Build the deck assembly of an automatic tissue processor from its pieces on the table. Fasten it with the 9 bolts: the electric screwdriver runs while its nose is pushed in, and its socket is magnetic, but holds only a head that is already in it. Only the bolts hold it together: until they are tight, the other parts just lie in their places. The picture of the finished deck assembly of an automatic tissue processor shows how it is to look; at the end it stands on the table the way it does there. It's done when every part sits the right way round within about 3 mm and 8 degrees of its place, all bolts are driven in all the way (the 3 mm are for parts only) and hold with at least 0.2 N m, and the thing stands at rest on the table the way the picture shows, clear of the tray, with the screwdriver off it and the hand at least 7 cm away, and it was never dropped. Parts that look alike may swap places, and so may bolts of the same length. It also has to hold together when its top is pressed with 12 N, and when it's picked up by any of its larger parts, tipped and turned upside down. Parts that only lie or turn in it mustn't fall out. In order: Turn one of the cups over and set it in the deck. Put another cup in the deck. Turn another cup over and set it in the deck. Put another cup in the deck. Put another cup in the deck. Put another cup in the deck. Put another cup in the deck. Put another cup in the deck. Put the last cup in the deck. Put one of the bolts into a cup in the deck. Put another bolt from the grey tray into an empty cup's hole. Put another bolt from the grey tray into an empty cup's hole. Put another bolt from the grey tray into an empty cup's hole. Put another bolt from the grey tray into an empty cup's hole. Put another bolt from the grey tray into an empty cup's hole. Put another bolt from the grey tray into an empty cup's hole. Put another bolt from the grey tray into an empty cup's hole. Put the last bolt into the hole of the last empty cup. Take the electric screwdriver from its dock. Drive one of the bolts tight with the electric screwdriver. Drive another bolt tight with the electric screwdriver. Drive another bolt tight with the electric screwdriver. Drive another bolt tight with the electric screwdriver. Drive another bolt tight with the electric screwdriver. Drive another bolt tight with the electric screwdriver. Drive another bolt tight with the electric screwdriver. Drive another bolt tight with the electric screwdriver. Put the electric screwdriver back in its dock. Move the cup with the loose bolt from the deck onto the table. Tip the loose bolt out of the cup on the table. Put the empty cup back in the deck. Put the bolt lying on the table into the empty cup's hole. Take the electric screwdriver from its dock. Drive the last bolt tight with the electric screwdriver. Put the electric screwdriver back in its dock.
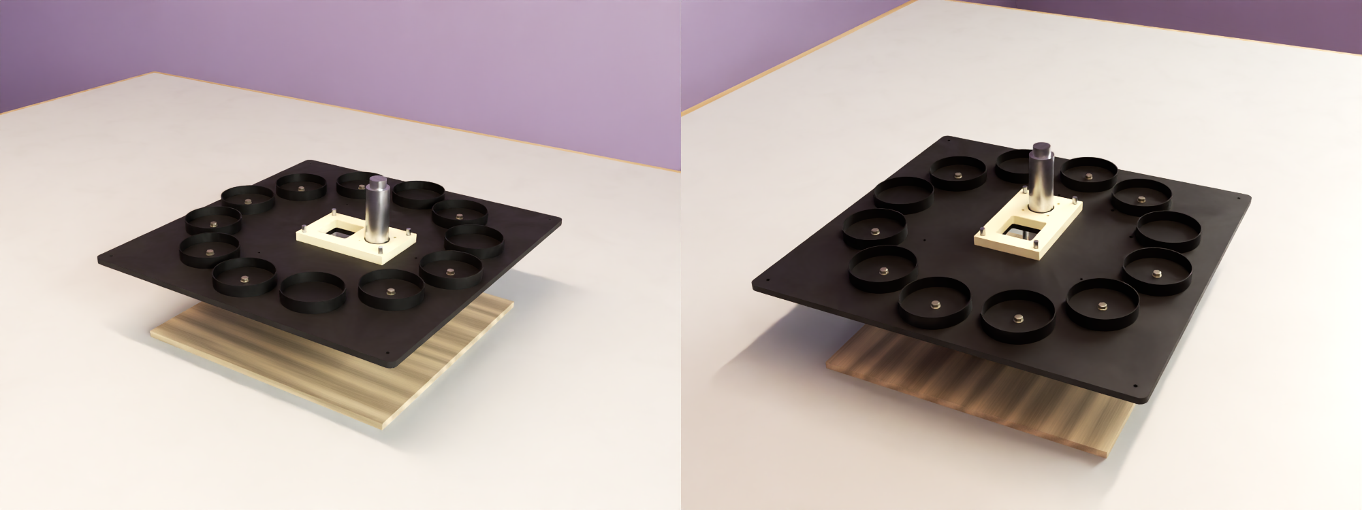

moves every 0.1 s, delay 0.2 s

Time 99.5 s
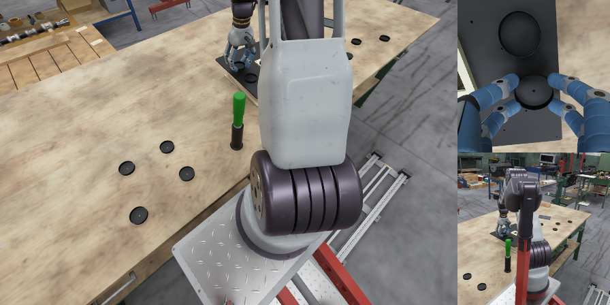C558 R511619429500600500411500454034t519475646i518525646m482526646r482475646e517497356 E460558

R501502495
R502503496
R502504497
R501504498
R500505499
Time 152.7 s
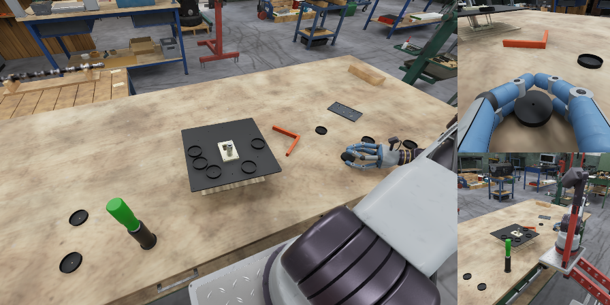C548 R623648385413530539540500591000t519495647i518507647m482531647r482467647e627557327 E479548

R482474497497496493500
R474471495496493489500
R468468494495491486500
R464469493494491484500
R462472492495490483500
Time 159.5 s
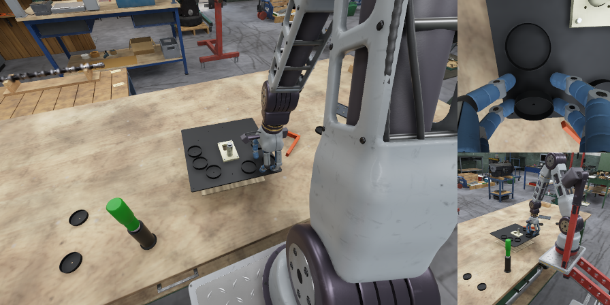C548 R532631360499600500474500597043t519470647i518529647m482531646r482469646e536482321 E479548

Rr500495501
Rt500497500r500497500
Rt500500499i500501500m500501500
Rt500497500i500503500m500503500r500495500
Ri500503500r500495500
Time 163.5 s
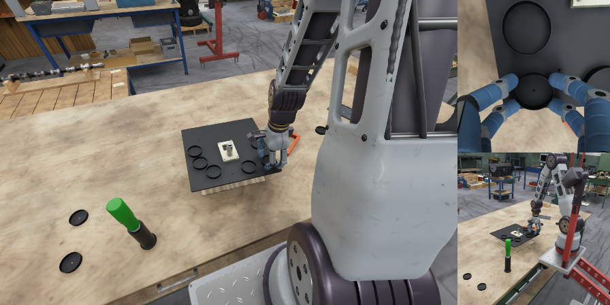C548 R536631362499600500474500597036t519474646i518526646m482526646r482474646e538483321 E479548

Rm500488497
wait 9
R500499500
R500493500500499500500
R499489502500495500500
R497490506500487500500
R495493510500478500500
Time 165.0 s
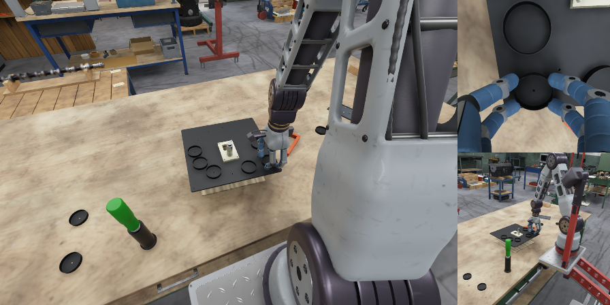C548 R536630362499600500473500596035t519475646i518526646m482526646r482474646e538482320 E479548

R493496512500473500500
R492499514500471500500
R492501514500470500500
R493500514500470500500
R493501513500470500500
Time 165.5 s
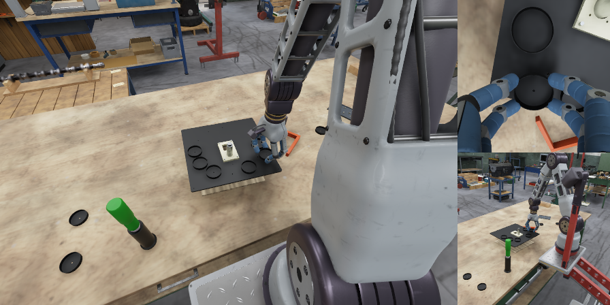C548 R533626367499600500438500579035t519475646i518526646m482526646r482474646e537482320 E479548

R493501512501473500500
R495500510501480500500
R497499506500487500500
R498500503500494500500
hold
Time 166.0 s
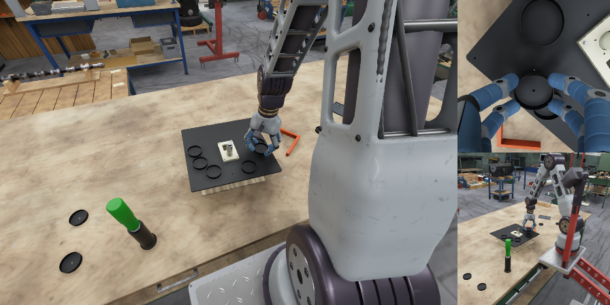C548 R530627373500600500408499540035t519475646i518526646m482526646r482474646e535484323 E479548

hold
hold
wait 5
R500500498
R499501496
R498501494
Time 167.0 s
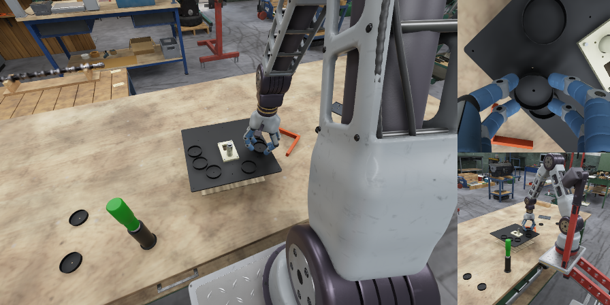C548 R529627374500600500406499535035t519475646i518526646m482526646r482474646e534484323 E479548

R498501494
R498501494
R498501495
R498501495
R498501495
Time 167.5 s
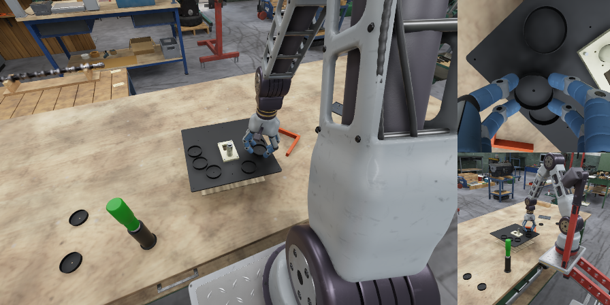C548 R528627371500600500406499535035t519475646i518526646m482526646r482474646e534484322 E479548

R498501494
R499501494
R499503496
R499504498
R499505499
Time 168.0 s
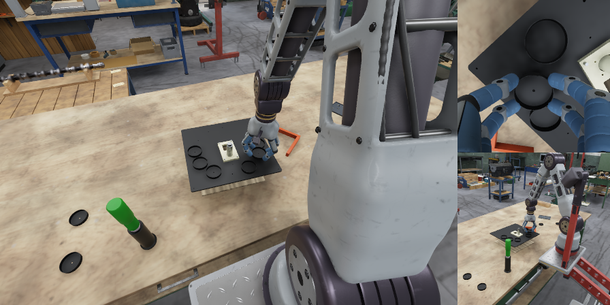C548 R528628368500600500406499535035t519475646i518526646m482526646r482474646e534483321 E479548

R500505499
R500505500
R500503500
R500502500
R500502500
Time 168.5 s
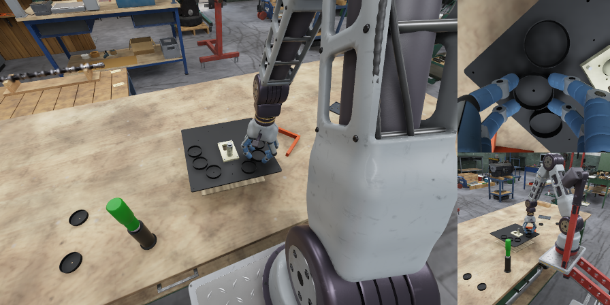C548 R527630368500600500406500535035t519475646i518526646m482526646r482474646e533484323 E479548

R500502500
R500501500
R500500500
hold
hold
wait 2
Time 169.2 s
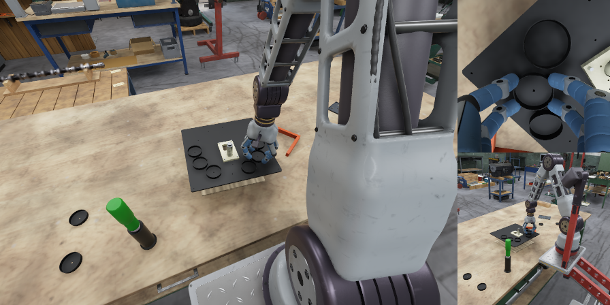C548 R527631368500600500406500535035t519475646i518526646m482526646r482474646e533485324 E479548

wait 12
Rt500507498i500491498m500490498r500509498
Rt500503499i500496499m500496499r500504499
Rt500499500i500501500m500501500r500499500
hold
Rt500499500r500499500
Rt500499500i500501500m500501500r500499500
Rt500497500i500502500m500502500r500497500
Rt500495500i500504500m500504500r500496500
hold
Rt500498500i500502500m500501500r500499500
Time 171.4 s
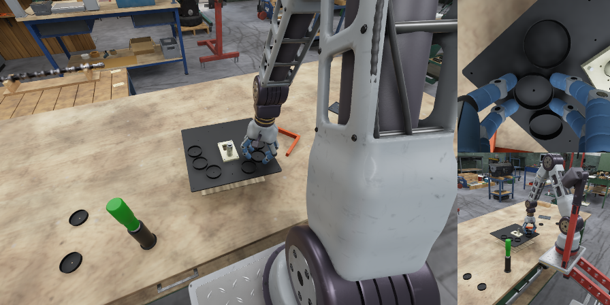C548 R527631368500600500406500535041t519471646i518529646m482529646r482471646e533485324 E479548

hold
Rt500501500
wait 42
E501500
E516500
E545500
E578500
E601500
E605500
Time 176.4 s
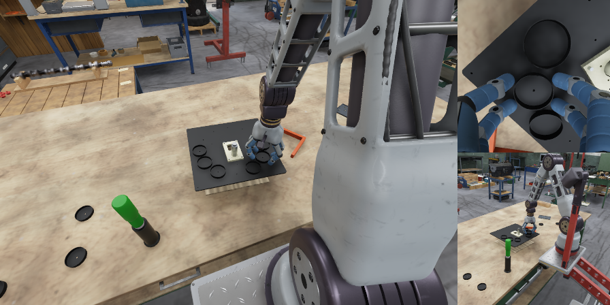C548 R531631367500600500408499538046t519469646i518531646m482530646r482469646e536485323 E483548

E588500
E555500
hold
hold
hold
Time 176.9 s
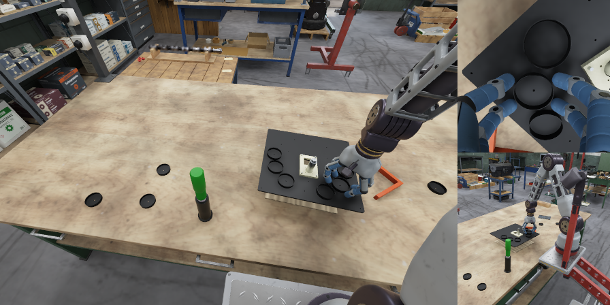C547 R593626334500600500436499577046t519469646i518531646m482530646r482469646e576479293 E510548

hold
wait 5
R500496500
R501489500
R501478500t500499500m500501500
R500469500
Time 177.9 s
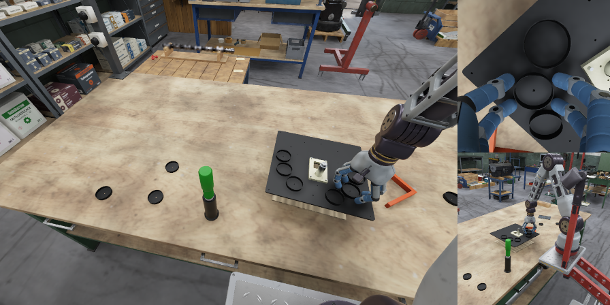C548 R593633327500600500442500581046t519469646i518531646m482530646r482469646e573487287 E512548

R492464502t499499500i500501500m500502500r500499500
R480465506
R468472509t500499500i500502500r500498500
R458482511t500499500
R453490512t500499500m500501500
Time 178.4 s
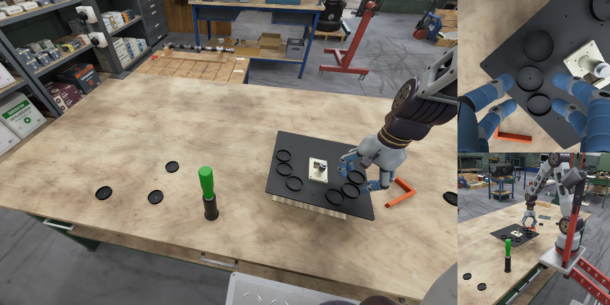C548 R590618328500600501442499581047t518468646i518531646m482532646r482469646e566480275 E512548

R452494512
R452496513t500499500
R451497514
R451498514
R452498514i500501500m500501500r500499500
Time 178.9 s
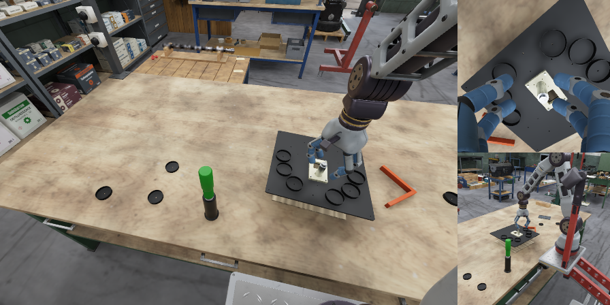C548 R566611334500600500442500581050t518467646i518533646m482533646r482467646e555478273 E512548

R452498513t500499500
R452500513
R452500513i500501500m500501500r500499500
R453500514
R453500513t500499500
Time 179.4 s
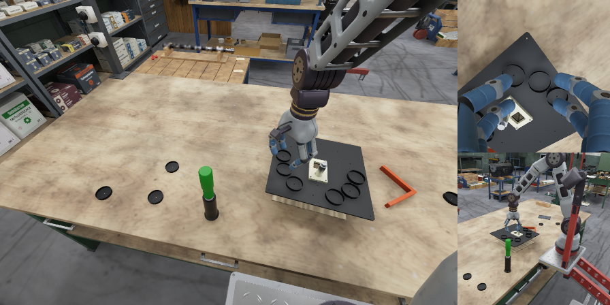C548 R540610342500600500442500581051t518466646i518533646m482533646r482467646e545479277 E512548

R453501513
R452501513
R451502514i500501501m500501501r500499501
R451502513r500498501
R451502513i500501500
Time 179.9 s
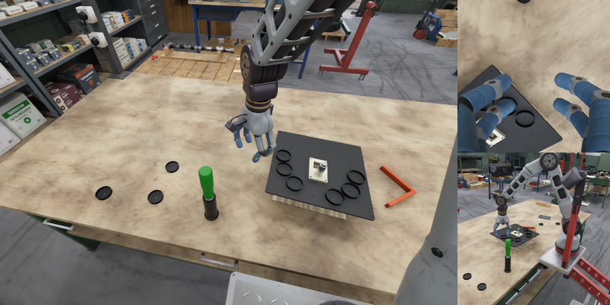C548 R514611349500600500442500581053t518465646i518534646m482534646r482466646e534483283 E512548

R451502513t500499500i500501500m500501500r500499500
R451502513
R452502513
R453503514
R453505514t500499500i500501500m500501500
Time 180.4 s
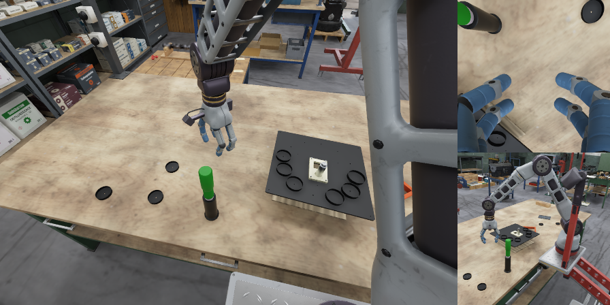C548 R488612356500600500442500581055t518465646i518535647m482535647r482464647e521490291 E512548

R452507513
R453509512
R453511512r500499500
R455516512i500501500
R458522511
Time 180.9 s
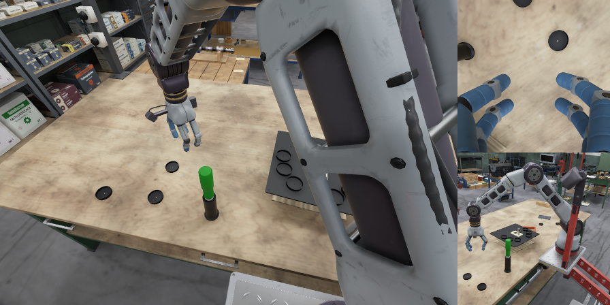C548 R463615364500600500442500581056t518464646i518536647m482536647r482464647e507501298 E512548

R468531509
R480541506
R491548503
R497550502
R500543501
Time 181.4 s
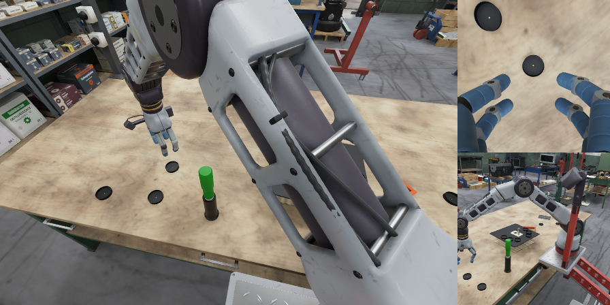C548 R444629369500600500442500581057t518464646i518537647m482536647r482464647e494517306 E512548

R500532500
R500518499
hold
R500501499
hold
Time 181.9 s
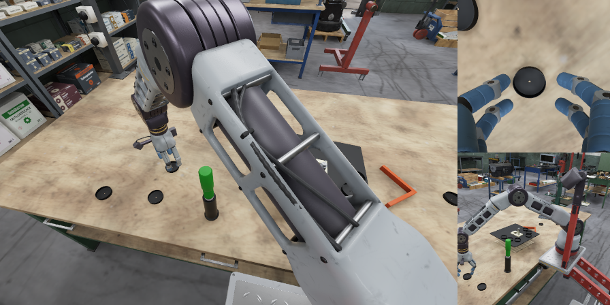C548 R443648369500600500442500581057t518464646i518537647m482536647r482464647e490528310 E512548

R500500500
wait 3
R501502499
R501504498
R502505498
R502505498
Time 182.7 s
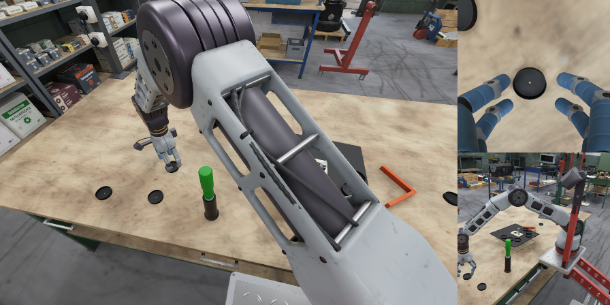C548 R443649369499600500442499581057t518464646i518537647m482536647r482464647e490528310 E512548

R502506498
R501506498
R500505499
R500505500
R500505500
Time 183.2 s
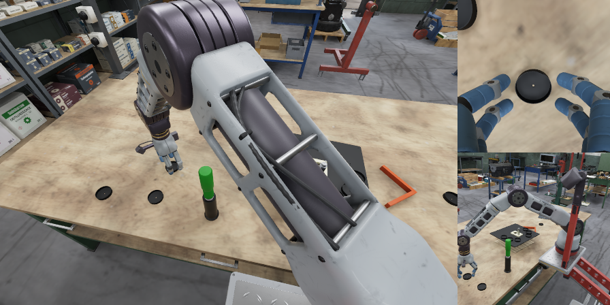C548 R444652368500600500442500581057t518464646i518537647m482536647r482464647e489529311 E512548

R500505500
R500504500
R500503500
R500502500
R500502500
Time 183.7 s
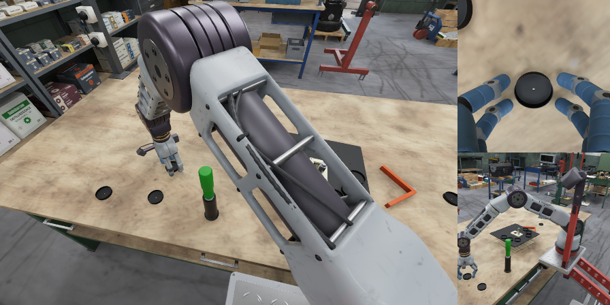C548 R444654368500600500442500581057t518464646i518537647m482536647r482464647e489530311 E512548

hold
R500501500
R500500500
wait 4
Rt500503500i500497500m500497500r500503500
Rt500506500i500493500m500493500r500507500
Rt500509500i500490500m500490500r500510500
Rt500511500i500488500m500488500r500512500
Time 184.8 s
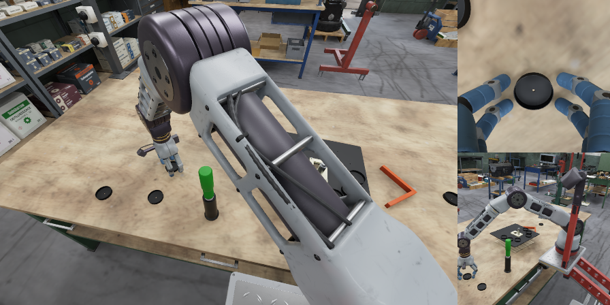C548 R444655368500600500442500581055t518465646i518536647m482535647r482464647e489531312 E512548

Rt500505501i500495500m500496500r500505500
Rt500503499i500494498m500494498r500506498
Rt500506498i500490497m500489497r500511497
R500500500t500509497i500487496m500486496r500513496
hold
